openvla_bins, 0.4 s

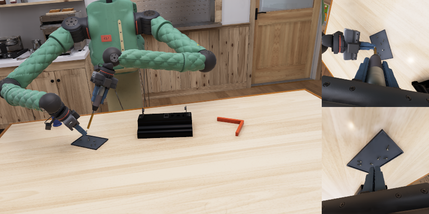R -357 119 1252, 50 65 57, -52 -30 80, 2. L -290 -32 1239, -35 93 13, 79 22 58, 31. Base. Camera 635, -8 -92 -39

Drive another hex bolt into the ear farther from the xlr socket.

128 128 128 128 128 128 0 122 135 127 126 136 126 48 128 128 128
